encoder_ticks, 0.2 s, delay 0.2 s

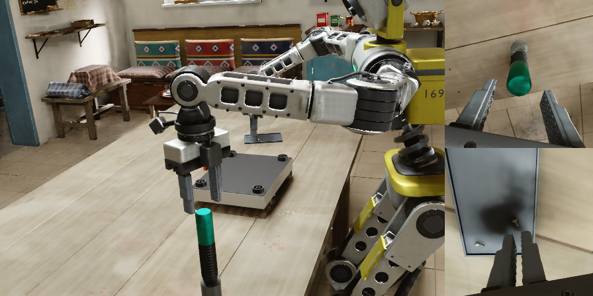R joints 94 67 -122 74 101 -60 -17, 450 -489 38, 5 2 -100, -35 94 0, 8. L joints 121 76 -112 75 -85 100 -39, 415 537 260, -1 1 -100, -61 -79 0, 53. Torso joints 385. Base. Camera 217 1303 647, 19 -92 -34, -98 -17 -7
3112,2812,655,2888,3198,1369,1851,8,3425,2908,770,2897,1076,3183,1599,53,385,0,0,2048

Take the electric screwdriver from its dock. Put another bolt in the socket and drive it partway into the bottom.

3098,2813,659,2886,3200,1378,1799,9,3369,2922,760,2919,1075,3115,1608,53,385,0,0,2048
